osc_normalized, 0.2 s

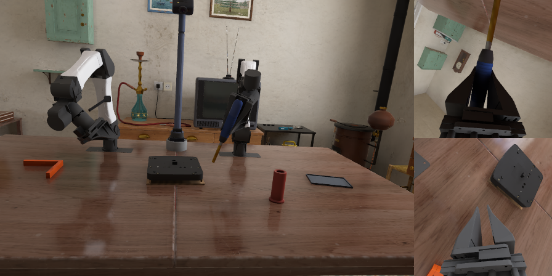R 283 -238 118, -17 64 -75, 61 66 43, 18. L 447 158 198, 77 -52 -37, 43 85 -31, 30. Camera 1360 -9 386, -97 11 -23, 10 99 7

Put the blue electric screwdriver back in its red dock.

[0.000, -0.001, 0.002, 0.003, 0.002, -0.004, 0.52, 0.175, 0.182, 0.113, 0.102, -0.049, 0.169, 0.47]
